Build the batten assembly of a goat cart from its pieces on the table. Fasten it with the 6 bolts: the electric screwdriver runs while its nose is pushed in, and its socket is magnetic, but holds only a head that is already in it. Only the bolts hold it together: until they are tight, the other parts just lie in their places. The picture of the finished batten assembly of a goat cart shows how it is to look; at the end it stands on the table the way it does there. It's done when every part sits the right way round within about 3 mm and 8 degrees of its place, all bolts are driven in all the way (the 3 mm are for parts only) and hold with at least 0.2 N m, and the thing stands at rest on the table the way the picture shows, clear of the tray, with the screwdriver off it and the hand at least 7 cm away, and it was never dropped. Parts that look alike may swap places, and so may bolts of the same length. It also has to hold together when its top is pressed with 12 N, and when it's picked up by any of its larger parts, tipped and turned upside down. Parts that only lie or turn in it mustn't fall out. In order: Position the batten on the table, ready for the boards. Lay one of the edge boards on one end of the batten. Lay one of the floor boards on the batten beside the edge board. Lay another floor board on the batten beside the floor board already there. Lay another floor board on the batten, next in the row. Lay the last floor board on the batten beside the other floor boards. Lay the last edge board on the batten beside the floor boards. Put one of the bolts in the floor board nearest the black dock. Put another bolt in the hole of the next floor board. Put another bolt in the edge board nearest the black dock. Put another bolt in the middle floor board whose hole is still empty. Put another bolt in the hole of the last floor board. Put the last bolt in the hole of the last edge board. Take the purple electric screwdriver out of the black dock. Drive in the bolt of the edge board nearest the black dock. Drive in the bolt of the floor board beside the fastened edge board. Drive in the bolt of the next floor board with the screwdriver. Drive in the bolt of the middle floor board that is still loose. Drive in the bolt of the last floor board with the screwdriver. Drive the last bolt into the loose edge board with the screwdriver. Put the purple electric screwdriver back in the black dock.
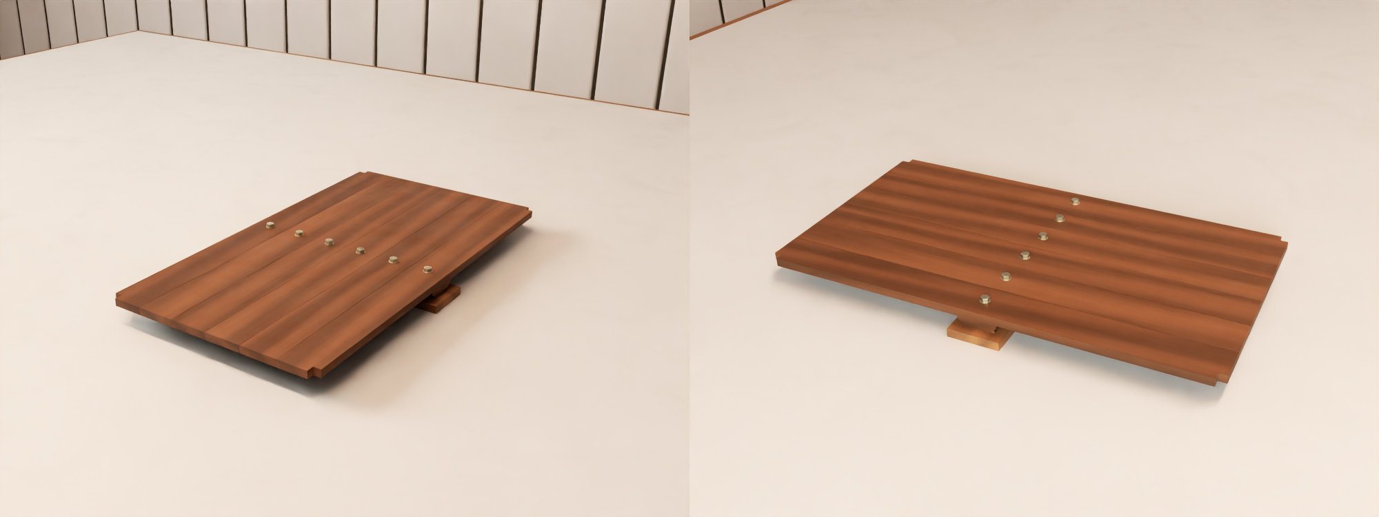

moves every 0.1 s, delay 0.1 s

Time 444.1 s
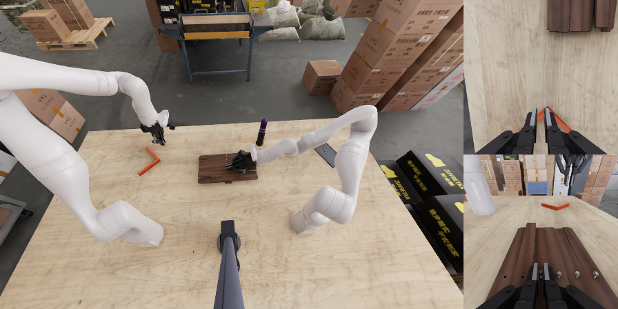C556 R495694361410543495495500600006e638626378 L412668385502600501507501400011e373546330

hold
hold
hold
hold
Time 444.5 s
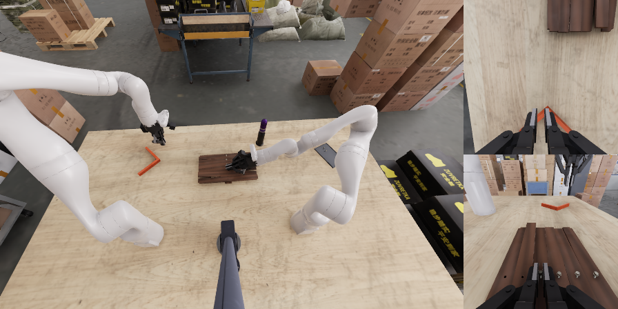C556 R495694361410543495495500600006e638626378 L412668385502600501507501400011e373546330

hold
hold
hold
hold
